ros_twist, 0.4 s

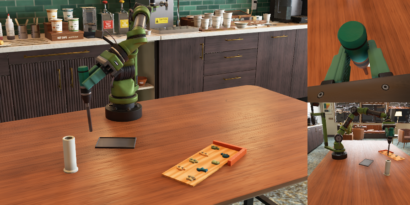R 92 -524 295, -60 -54 -60, -66 75 -1, 32. Camera 664 -1599 605, -29 91 -30, 95 31 0

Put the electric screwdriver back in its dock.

twist: {linear: {x: -0.113, y: -0.068, z: 0.012}, angular: {x: -0.07, y: 0.12, z: -0.23}}
gripper: {position: 0.000}
